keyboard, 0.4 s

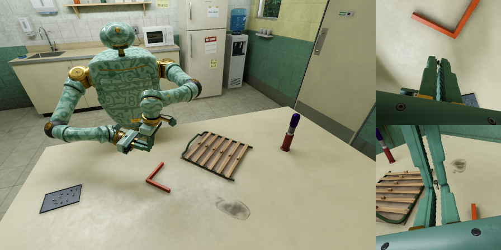R -190 514 601, 95 20 -26, -27 0 -96, 9. L -176 490 598, -17 98 5, -27 0 -96, 6. Base. Camera 692, -2 55 83, 100 3 0

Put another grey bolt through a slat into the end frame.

R> a2 L> x1
